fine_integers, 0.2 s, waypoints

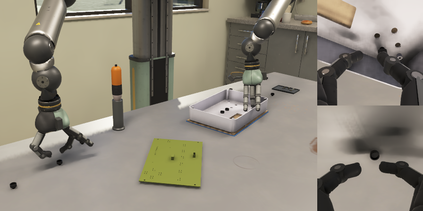R 322 -693 38, 0 0 -100, -4 100 0, 24, tips 0 -22 129, 23 99 133, 0 20 130, -23 102 129. L 439 95 50, 19 0 -98, -51 86 -10, 21, tips 0 20 145, 23 -97 134, 0 -18 146, -23 -98 134. Base. Camera 1172 -986 514, -73 58 -35, 62 78 1
32226,-69335,3769,609,-31399,-21,2418,0,-2166,12868,2303,9852,13277,0,2022,13045,-2303,10241,12913,43943,9523,4959,-7960,28510,-731,2060,0,2002,14495,2303,-9732,13374,0,-1829,14638,-2303,-9773,13354,0,0,0

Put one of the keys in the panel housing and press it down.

32228,-69285,3790,602,-31396,40,2426,0,-2203,12873,2303,10271,12871,0,2032,13037,-2303,10248,12905,43925,9280,4400,-7923,28430,-749,2072,0,1954,14484,2303,-10159,12953,0,-1771,14629,-2303,-10173,12954,-22,34,3
